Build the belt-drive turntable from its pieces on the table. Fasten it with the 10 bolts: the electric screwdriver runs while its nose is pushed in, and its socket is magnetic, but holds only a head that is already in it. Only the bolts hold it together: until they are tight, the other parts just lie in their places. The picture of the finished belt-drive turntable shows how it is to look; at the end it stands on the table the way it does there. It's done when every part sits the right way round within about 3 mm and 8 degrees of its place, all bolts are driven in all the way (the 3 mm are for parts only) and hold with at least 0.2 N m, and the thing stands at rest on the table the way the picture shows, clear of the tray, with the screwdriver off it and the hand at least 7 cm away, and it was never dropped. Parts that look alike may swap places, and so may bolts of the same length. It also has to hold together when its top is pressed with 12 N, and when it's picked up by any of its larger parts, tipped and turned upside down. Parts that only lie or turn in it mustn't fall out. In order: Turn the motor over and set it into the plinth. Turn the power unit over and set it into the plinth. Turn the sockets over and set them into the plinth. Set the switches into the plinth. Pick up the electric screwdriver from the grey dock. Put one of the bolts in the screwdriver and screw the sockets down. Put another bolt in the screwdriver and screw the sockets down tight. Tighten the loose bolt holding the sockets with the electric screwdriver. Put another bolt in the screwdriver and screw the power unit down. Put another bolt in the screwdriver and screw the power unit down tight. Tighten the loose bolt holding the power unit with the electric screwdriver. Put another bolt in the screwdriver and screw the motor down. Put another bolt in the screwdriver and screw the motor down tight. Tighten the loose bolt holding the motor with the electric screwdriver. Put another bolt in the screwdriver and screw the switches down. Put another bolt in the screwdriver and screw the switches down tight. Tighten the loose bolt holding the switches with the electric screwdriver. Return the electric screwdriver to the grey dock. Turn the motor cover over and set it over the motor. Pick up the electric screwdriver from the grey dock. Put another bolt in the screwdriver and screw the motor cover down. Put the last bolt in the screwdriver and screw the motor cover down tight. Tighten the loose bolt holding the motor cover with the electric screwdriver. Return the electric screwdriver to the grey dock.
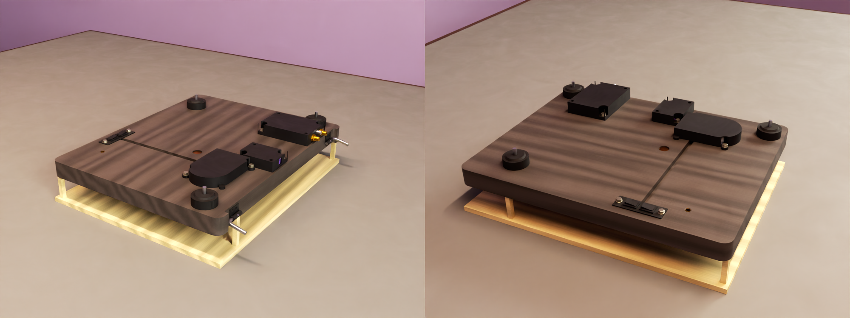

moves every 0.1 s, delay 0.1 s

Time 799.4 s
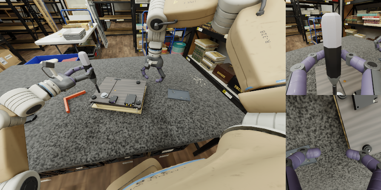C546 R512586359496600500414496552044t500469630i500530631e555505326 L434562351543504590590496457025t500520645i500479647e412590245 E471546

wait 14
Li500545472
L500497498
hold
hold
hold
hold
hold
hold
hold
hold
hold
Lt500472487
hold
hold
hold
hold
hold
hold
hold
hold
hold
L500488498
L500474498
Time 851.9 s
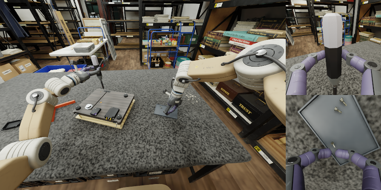C539 R538621348493600497581507559005t500489630i500511631e569525303 L425566396535502594593496465025t500521645i500480646e405587279 E496539

hold
hold
hold
hold
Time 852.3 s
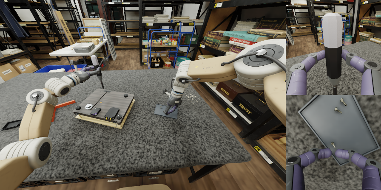C539 R538621348493600498581507559005t500489630i500511631e569525303 L425566396535502593593496465025t500521645i500480646e405587279 E496539

hold
hold
hold
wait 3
Lt500471487
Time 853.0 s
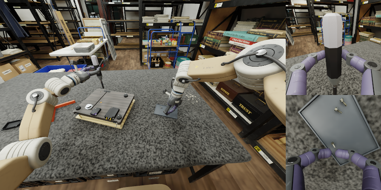C539 R538621348493600498581507559005t500489630i500511631e569525303 L425566396535502593593496465025t500521645i500480646e405587279 E496539

hold
hold
Li500544472
hold
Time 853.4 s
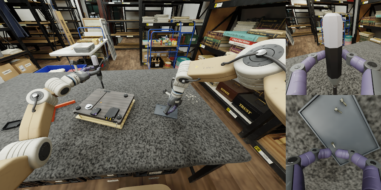C539 R538621348493600498581507559005t500489630i500511631e569525303 L425566396535502593593496465025t500522645i500480646e405587279 E496539

hold
hold
hold
Lt500470486
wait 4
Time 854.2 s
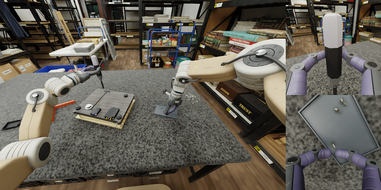C539 R538621348493600498581507559005t500489630i500511631e569525303 L425566396535502593593496465025t500522645i500480646e405587279 E496539

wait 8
L500501499
L500504500i500543473
L500505500
L501504500
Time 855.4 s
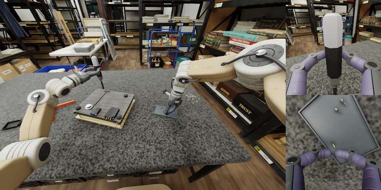C539 R538621348493600498581507559005t500489630i500511631e569525303 L425567396535502594593496465025t500522645i500480646e405587279 E496539

hold
hold
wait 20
L501498498
hold
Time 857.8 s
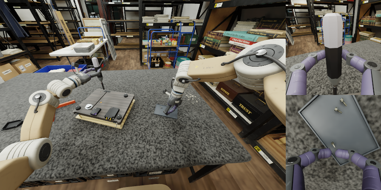C539 R538621348493600498581507559005t500489630i500511631e569525303 L425569396535502593593496465025t500522645i500480646e405587279 E496539

L501498498
L501498498
L501499498i500543474
L501499498
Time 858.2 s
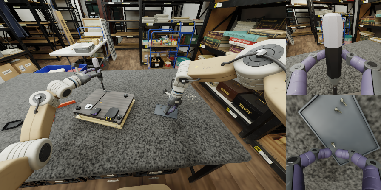C539 R538621348493600498581507559005t500489630i500511631e569525303 L425569396535502593593496465025t500522645i500480646e405588279 E496539

L501499498
Lt500470485
L501499498
hold
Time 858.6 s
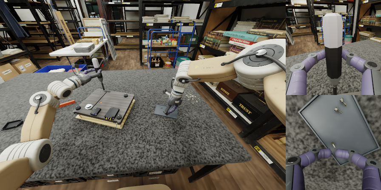C539 R538621348493600498581507559005t500489630i500511631e569525303 L425570396535502593593496465025t500522645i500480646e406588279 E496539

L501499499
hold
L501498498
L500499498
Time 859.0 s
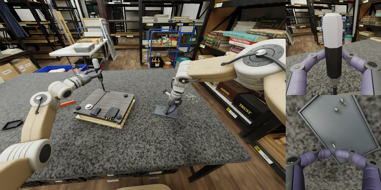C539 R538621348493600498581507559005t500489630i500511631e569525303 L425570396535502593593496465025t500522645i500480646e406588278 E496539

hold
L501499498
L501499498
L501500499
L501497499
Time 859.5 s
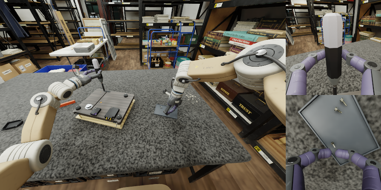C539 R538621348493600498581507559005t500489630i500511631e569525303 L425571396535502593593496465025t500522645i500480646e406588278 E496539

hold
hold
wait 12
L501496499
hold
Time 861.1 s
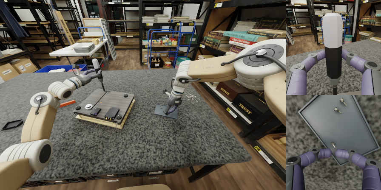C539 R538621348493600498581507559005t500489630i500511631e569525303 L425571396535502593593496465025t500522645i500480646e406588278 E496539

L501496499
hold
hold
L500498498
L500499498
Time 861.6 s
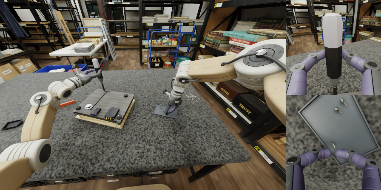C539 R538621348493600498581507559005t500489630i500511631e569525303 L425570396535502593593496465025t500522645i500480646e406588279 E496539

L501499498
hold
hold
L501498499
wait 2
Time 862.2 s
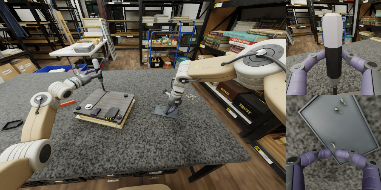C539 R538621348493600498581507559005t500489630i500511631e569525303 L425571396535502593593496465025t500522645i500480646e406588278 E496539

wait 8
L501499498
L501501498i500543475
L501502498
L501504499
hold
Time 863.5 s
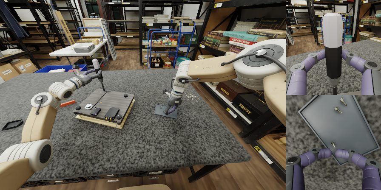C539 R538621348493600498581507559005t500489630i500511631e569525304 L425571396535501594593496465025t500522645i500480646e406588278 E496539

Lt500470485
L500502498
L500502498
hold
